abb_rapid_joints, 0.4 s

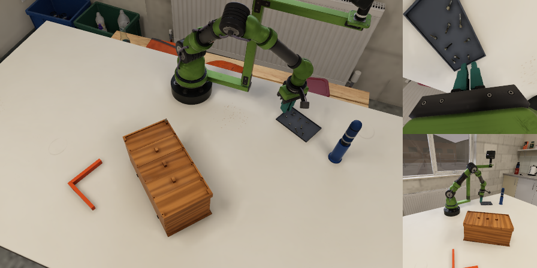R joints -55 37 44 110 -45 57 -125, -10 390 42, -5 -5 -100, 70 -72 0, 10. Camera 871 370 1014, -54 -20 -82, -36 93 1
MoveAbsJ [-55.0,37.0,44.1,109.6,-44.7,57.0,-124.9], vmax, fine, tool0;
g_MoveTo 10.0;

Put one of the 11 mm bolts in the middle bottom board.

MoveAbsJ [-54.9,39.4,42.6,107.1,-45.8,57.3,-125.8], vmax, fine, tool0;
